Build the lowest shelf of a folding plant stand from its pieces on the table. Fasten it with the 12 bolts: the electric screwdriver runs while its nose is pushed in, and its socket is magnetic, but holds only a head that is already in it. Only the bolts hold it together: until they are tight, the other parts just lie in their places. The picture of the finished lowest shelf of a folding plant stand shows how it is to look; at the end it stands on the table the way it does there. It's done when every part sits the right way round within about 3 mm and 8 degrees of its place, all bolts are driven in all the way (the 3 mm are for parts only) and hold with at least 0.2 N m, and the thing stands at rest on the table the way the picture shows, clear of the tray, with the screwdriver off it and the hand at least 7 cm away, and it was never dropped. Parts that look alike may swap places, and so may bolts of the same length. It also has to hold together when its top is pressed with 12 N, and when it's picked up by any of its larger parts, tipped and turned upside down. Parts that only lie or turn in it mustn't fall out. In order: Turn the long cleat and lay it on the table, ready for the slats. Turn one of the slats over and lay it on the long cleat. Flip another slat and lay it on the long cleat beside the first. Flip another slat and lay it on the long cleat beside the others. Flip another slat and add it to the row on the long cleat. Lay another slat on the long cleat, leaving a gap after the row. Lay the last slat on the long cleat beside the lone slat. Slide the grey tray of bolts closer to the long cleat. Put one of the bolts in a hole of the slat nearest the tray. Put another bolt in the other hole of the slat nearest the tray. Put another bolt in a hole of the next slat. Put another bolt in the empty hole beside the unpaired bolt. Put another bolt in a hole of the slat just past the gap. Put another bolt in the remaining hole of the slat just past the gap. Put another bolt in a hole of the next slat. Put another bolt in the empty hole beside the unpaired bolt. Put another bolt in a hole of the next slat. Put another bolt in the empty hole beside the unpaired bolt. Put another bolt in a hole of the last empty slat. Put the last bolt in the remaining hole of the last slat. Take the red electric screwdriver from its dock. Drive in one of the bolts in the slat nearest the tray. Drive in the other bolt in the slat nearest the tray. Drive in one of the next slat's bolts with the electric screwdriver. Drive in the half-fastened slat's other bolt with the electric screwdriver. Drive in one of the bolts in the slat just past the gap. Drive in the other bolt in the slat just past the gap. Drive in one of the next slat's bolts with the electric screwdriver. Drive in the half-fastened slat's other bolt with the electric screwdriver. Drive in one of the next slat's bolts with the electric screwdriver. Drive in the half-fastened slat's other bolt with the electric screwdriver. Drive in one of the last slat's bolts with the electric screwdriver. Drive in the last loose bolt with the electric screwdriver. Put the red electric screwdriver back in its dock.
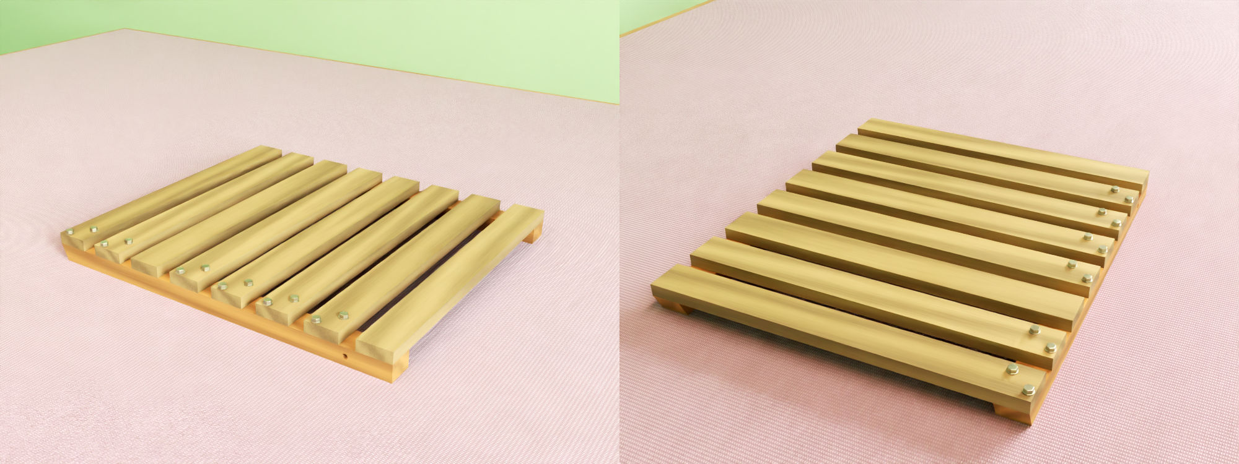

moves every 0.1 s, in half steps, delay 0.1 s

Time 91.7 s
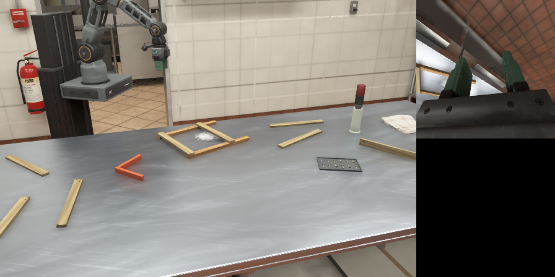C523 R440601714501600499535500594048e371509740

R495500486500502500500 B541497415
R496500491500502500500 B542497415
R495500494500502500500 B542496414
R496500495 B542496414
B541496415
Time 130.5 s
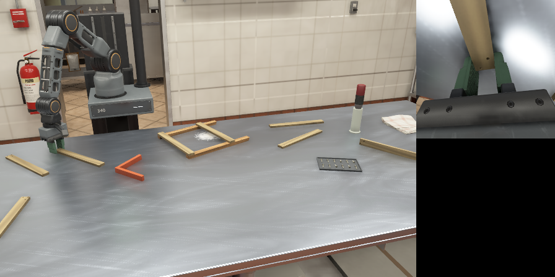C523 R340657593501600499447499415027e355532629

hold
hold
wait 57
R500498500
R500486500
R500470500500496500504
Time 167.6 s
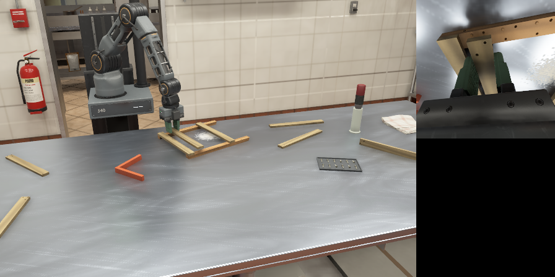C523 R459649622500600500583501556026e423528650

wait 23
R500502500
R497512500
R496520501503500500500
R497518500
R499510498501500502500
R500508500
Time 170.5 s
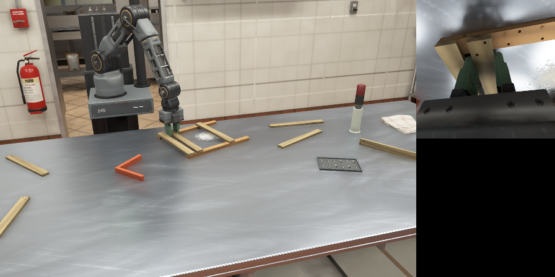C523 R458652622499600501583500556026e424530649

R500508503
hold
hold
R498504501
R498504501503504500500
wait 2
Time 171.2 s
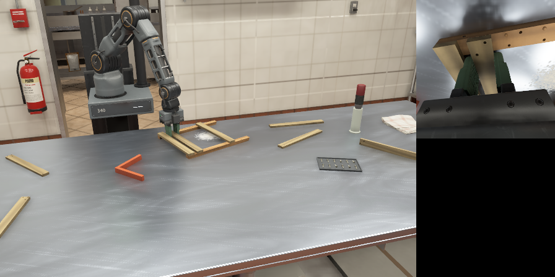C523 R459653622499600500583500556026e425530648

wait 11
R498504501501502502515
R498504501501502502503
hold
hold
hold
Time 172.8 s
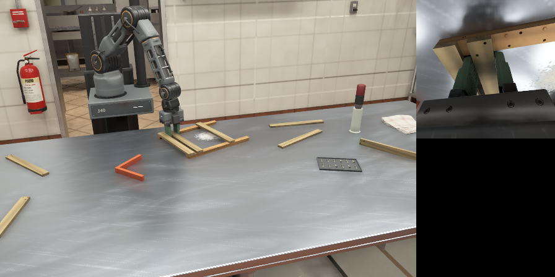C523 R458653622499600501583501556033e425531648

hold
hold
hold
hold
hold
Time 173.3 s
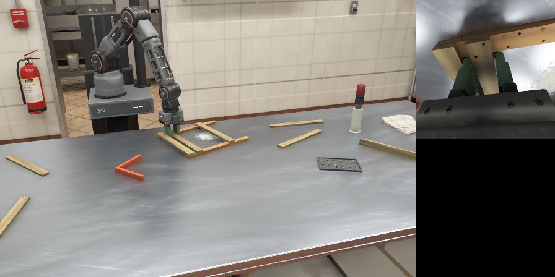C523 R458654622498600501583501555029e425531648

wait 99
R498498501
R493494508
R486486518
R484472522
R487458515500502500503
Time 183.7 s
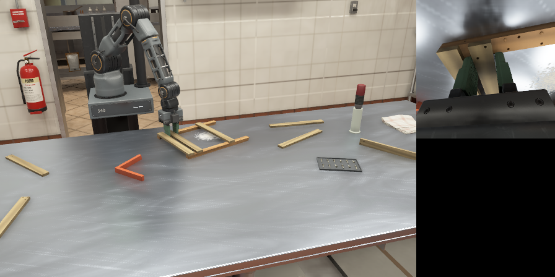C523 R457652624498600501583501555029e424529649

R481456485500518500500
R473464452500536500506
R468480432500548500500
R464494424500552500500
R464502420500554500500
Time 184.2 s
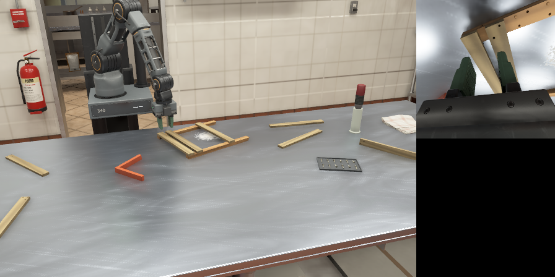C523 R451643617499600501594500535035e416523649

R462504418500556500505
R459502420498556501500
R456500423498554501503
R450500425498554501500
R446502426498554501503
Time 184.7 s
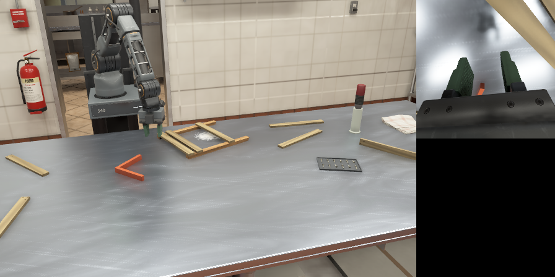C523 R440643596500600502599500484043e410527639

R441502429497552500500
R438500432499554498503
R433500436500554500500
R429498434498554501503
R424498434498554501500
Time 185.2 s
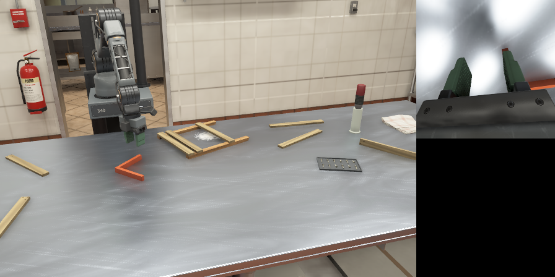C523 R424643577501600501578500438049e401532629

R421498437498554501503
R418498442498554501500
R413500446500552500500
R410502448500552500500
R407504451498554501504
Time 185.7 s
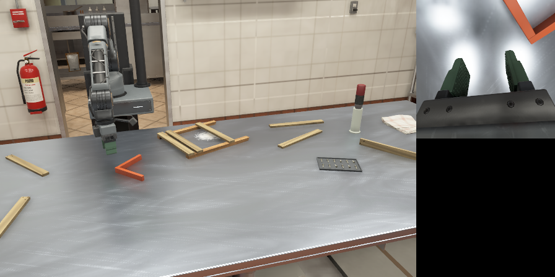C523 R403643560502600500538499408055e390537622

R406506456498554501500
R406508459500552503500
R402508464501550502500
R398508469500550500500
R397506474498550501500
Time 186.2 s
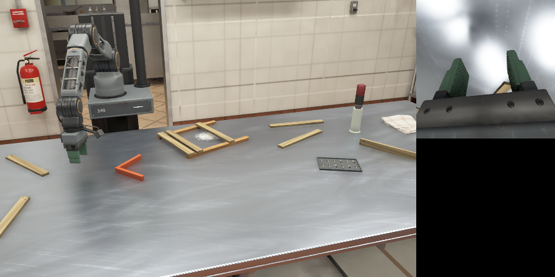C523 R380645549501600500494500400059e377544616

R397506478498550501500
R407508481498546501500
R419508484500540500500
R440506488501530502500
R461504492500520503500
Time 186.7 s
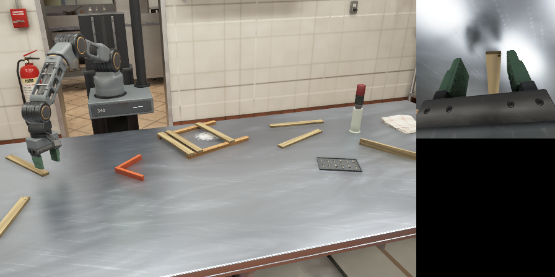C523 R351647542501600499448500414059e364553613

R482502496
hold
R500500500500500500500
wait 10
R500502500500500500497
R501510502500500500497
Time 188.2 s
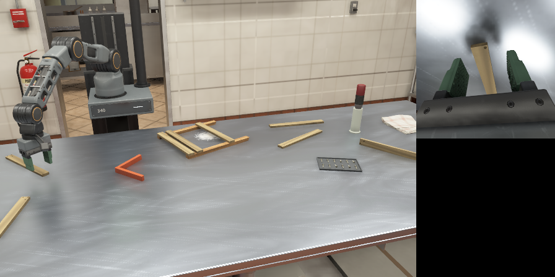C523 R346647541500600499441499420059e362555613

R505520504
R509526506500500500497
R509528506500500500497
R504528502500500500497
R503524500500500500497
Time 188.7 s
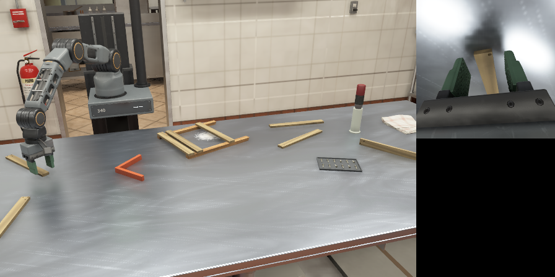C523 R347653542500600499441499420053e362557612

R500514500500500500497
R500504500500500500497
R500500500500500500497
R500500500500500500497
R500500500500500500497
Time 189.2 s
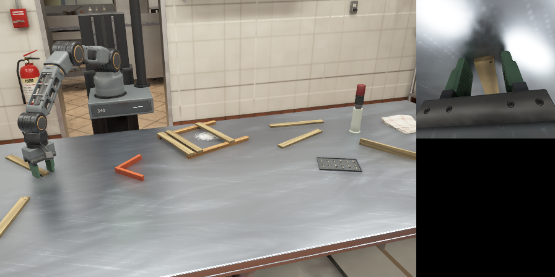C523 R348656542500600499441500420046e362560612

R500500500500500500497
R500500500500500500497
R500500500500500500497
R500500500500500500497
R500500500500500500497
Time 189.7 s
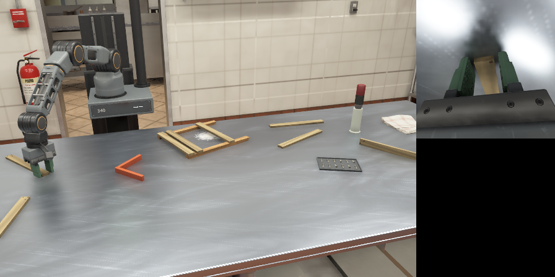C523 R348656542500600499441500420038e362560612

R500500500500500500497
R500500500500500500497
R500500500500500500497
R500500500500500500497
R500500500500500500497
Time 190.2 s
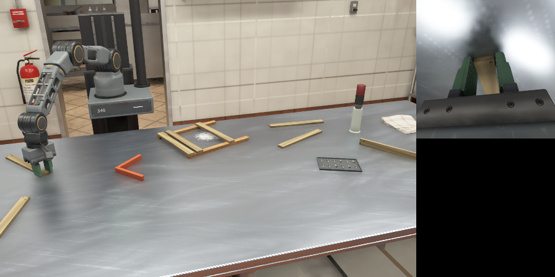C523 R348656542500600499441500420031e362560611

R500500500500500500497
R500500500500500500497
R500500500500500500497
R500500500500500500497
R500500500500500500497
R500500500500500500497
R500500500500500500497
R500500500500500500497
R500500500500500500497
R500500500500500500497
R500500500500500500497
R500500500500500500497
R500500500500500500497
R500500500500500500497
R500500500500500500497
R500500500500500500497
R500492500500500500497
R501478502500500500497
R501456502499500498500
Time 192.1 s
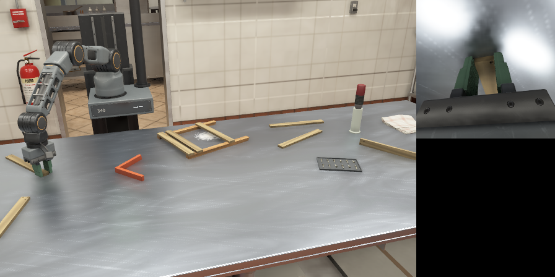C523 R348656542500600499441500420027e362559612

R501430502498500497500
R506410505491500489500
R513400507482498476500
R520394510475498464500
R524392512470498458500
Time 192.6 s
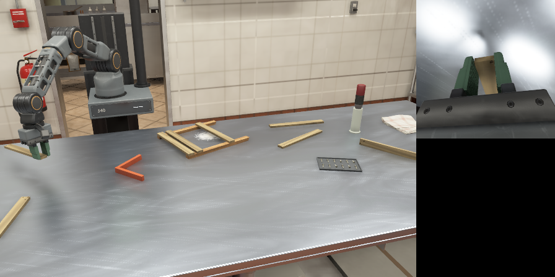C523 R349636543509599492441499419027e362544618

R525394513469498456500
R525394513469498456497
R528398514469498453497
R529408515469498453497
R529418515468498454497
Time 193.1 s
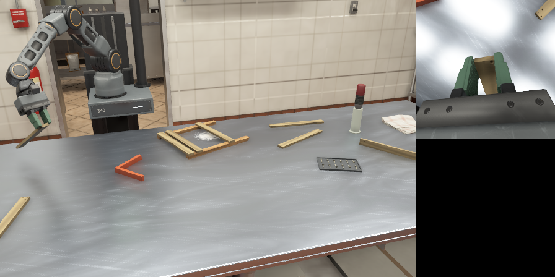C523 R356608546546582466441499419027e359526633

R529434518468498454497
R530450520468496452497
R530464520468496452497
R531474521469498453500
R532482526469498453497
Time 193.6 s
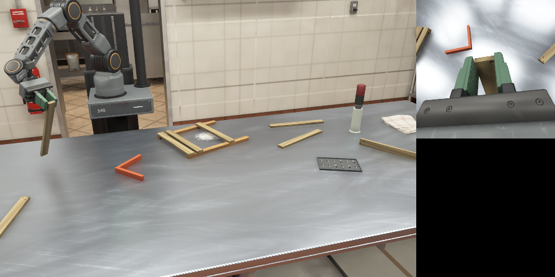C523 R364592551574543448443500418027e356521640

R533490530469496453497
R533498533469496453500
R536504540470496455500
R544508547472496456500
R544514547478496464500
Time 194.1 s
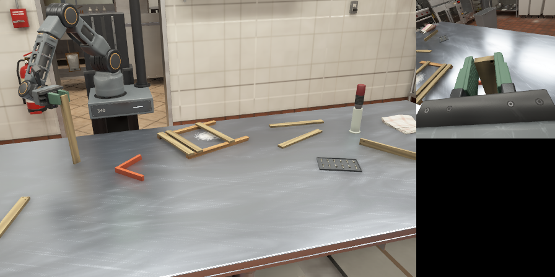C523 R373589560583493445445500417027e354526635

R531520534485496477500
R517526519491498489500
R509528508
R499526506499498498500
R486520511
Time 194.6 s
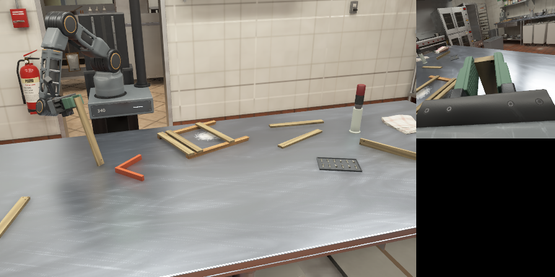C523 R380594568581471449446500416027e354533628

R471524518504500502500
R454530528506500508500
R444538535512500516500
R441544535520500530500
R446544534526500541500
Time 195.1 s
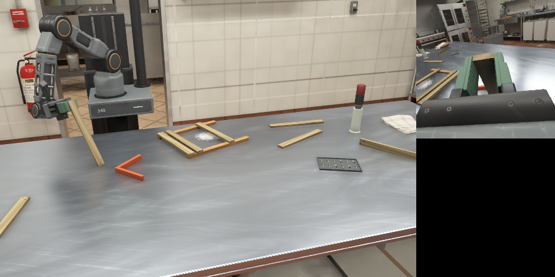C523 R371601574582475448447500415027e347536629

R450544531528500546500
R454546528528500546500
R455546527529500548500
R460546523531500547500
R465546520530500545500
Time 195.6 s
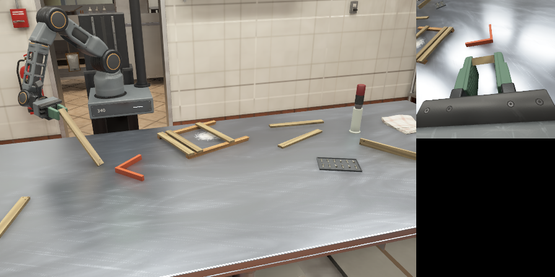C523 R357613582583522448447500415027e342528640

R469550519528500546500
R472550519529500548500
R475548519531500547500
R475552517531500547500
R477556515529500548500
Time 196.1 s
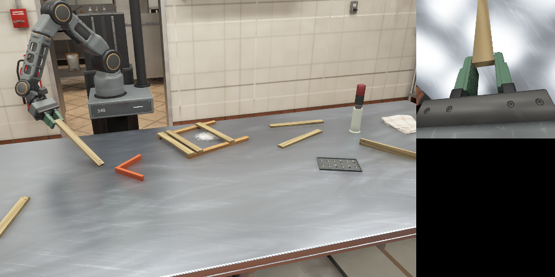C523 R348626588564566460447500415027e346523645

R480560513529500548500
R481562512530500545500
R483566511530500545500
R486568511530500545500
R489568511527500545500
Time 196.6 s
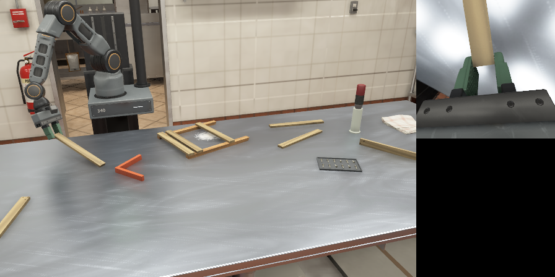C523 R342643592529594482447500415027e351524639

R490562507522500539500
R497548502515500526500
R500530500509500515500
hold
hold
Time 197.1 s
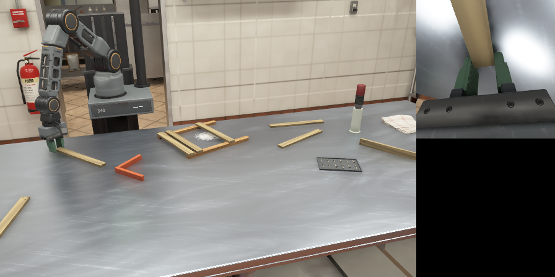C523 R340656593501600498447499415027e355531630

R501500502501500502500
hold
R500500500
hold
hold
hold
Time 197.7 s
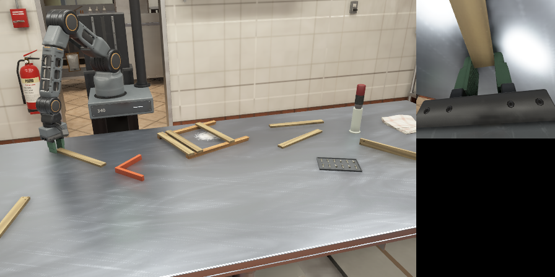C523 R340657593500600499447499415027e355531629

R500500500500500500519
hold
hold
hold
hold
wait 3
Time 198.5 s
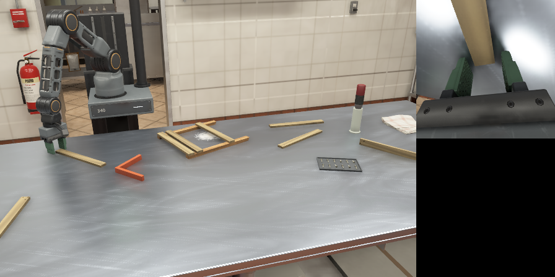C523 R340657593500600499447499415046e355531629

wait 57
R500498500
R500488500
R503474498502500499505
R515458491
R533450480500500500500
R554456466
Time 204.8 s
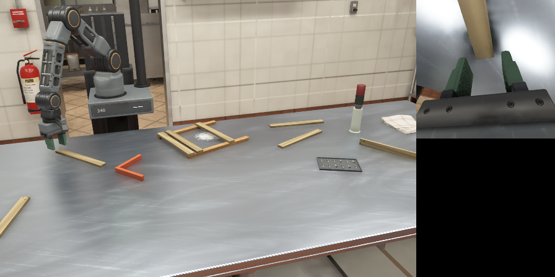C523 R343650591500600499447499415046e357528632

R572468452500500500508
R580480444
R583488444500500500512
R583496447
R582502450
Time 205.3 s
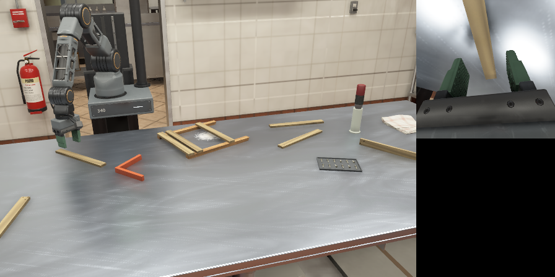C523 R363643578500600499447499415058e369526630

R583508451
R582510452
R574514456
R562516463499500498505
R545514473
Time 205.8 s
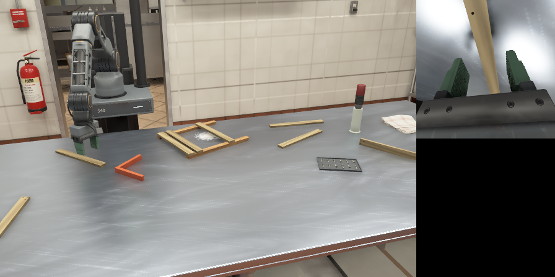C523 R384646566500600499447500415058e380533624

R529510482
R513504490
R503502498500500500505
R500500500500500500497
hold
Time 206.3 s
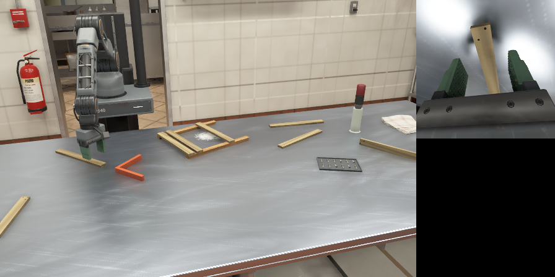C523 R390648562501600499447500415063e384537621

hold
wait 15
R500502500500500500491
R500510500
R500518497500500500483
R500526497
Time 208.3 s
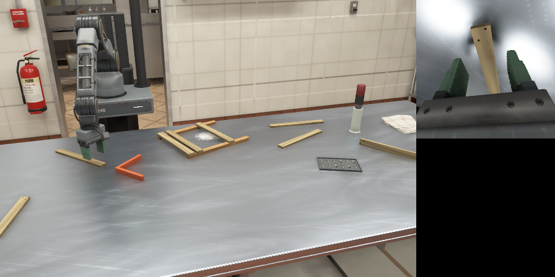C523 R390649562501600499447500415060e384537621

R502530499
R501528502
R501522502
R500512500
hold
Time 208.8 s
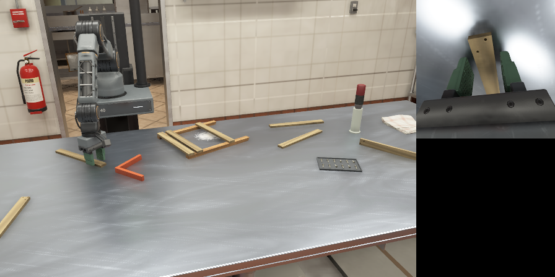C523 R390656562501600499447500415043e384542618

hold
R500500500500500500460
R500500500500500500460
R500500500500500500460
hold
R500500500500500500460
hold
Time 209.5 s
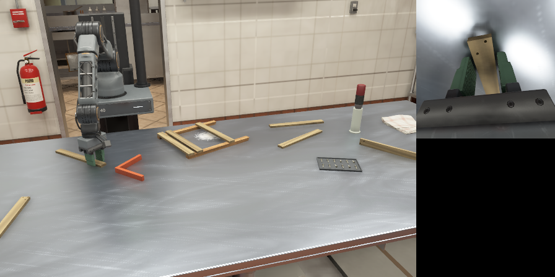C523 R390656562501600499447500415031e384542618

hold
hold
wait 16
R500492500
R500476500
R504456502500498500500
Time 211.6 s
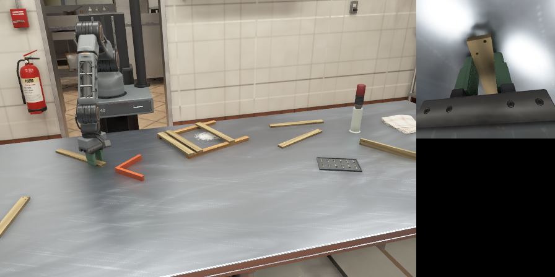C523 R390656562501600499447500415026e384542618

R514436505500490500500
R530438510500478500500
R553462520500460500500
R569486528500448500500
R574498531503444500500
